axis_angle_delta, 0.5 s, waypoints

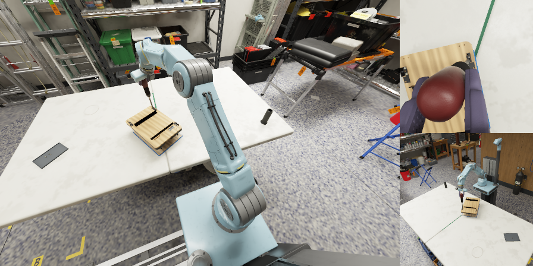R 761 204 301, 44 24 -86, 47 -88 0, 34. Base. Camera 11 159 698, 59 -21 -78, -34 -94 0

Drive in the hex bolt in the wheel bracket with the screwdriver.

position: 0.2 0.0 0.1; rotation: -0.04 1.00 0.00 0.8; gripper: 2.6
